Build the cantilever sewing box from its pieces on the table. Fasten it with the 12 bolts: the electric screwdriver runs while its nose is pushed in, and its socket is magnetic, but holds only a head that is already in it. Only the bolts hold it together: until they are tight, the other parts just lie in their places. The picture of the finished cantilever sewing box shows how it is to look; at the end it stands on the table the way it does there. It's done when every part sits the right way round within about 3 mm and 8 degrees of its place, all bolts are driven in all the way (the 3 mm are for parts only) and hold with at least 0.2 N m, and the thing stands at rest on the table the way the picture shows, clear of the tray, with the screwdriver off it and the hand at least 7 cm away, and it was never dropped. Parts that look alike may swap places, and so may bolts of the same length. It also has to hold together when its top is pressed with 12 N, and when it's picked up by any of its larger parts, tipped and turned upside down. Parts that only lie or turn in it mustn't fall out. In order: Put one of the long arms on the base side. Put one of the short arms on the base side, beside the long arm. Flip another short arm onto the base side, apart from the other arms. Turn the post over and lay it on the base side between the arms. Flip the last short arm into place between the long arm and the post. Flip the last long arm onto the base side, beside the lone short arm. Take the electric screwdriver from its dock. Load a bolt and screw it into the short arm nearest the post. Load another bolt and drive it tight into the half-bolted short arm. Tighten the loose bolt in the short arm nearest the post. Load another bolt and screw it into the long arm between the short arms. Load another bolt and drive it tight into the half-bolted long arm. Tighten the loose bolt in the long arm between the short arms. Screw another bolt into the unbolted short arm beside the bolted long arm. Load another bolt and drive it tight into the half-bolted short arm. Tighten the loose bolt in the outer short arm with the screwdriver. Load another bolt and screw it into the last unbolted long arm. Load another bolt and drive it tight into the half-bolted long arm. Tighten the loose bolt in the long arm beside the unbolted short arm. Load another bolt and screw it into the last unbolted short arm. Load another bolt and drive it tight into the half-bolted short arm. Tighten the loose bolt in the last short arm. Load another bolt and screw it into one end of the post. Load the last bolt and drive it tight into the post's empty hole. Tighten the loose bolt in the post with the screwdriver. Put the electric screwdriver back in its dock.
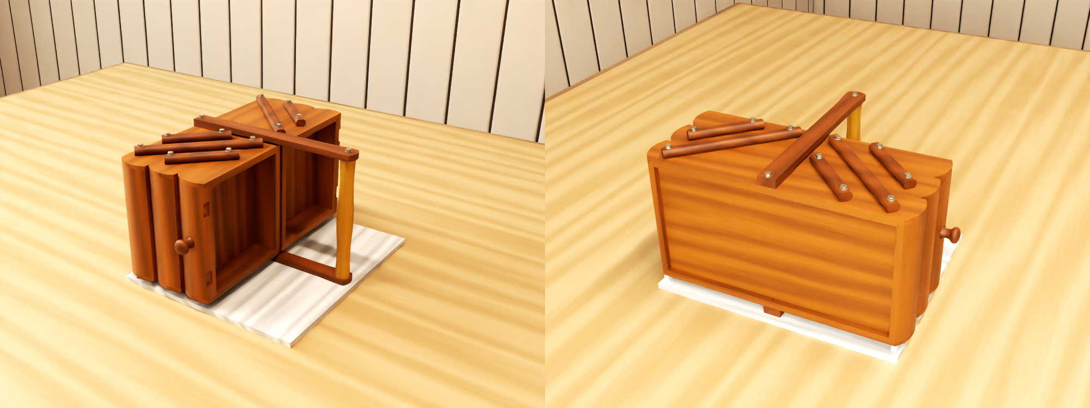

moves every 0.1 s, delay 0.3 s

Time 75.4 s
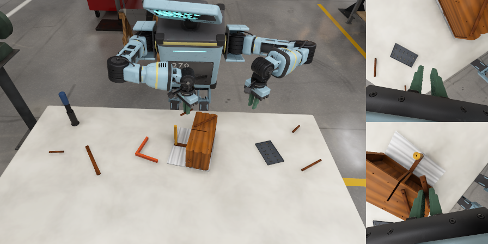C546 R503715480499600501442499581011e424652484 L579696470500600500448500585017e640649515

R516519505
R506515502500500499500
hold
R500501501
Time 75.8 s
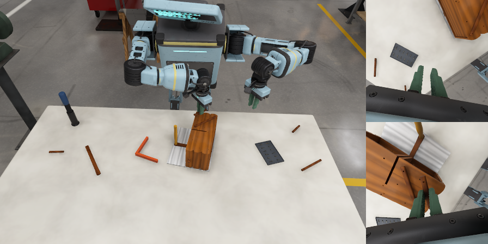C546 R519720484499600501447499585011e442654481 L579696470500600500448500585017e640649515

hold
hold
hold
hold
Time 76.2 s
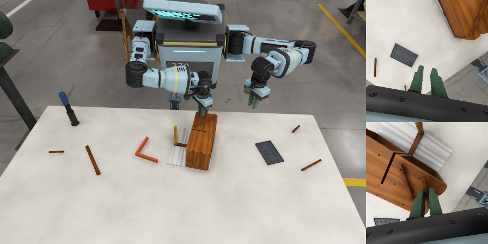C546 R520722484500600500447500585011e444657481 L579695470500600500448500585017e640649515

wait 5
R500501499
R501501497
R502502496
R503502495
R503503496
R502504497
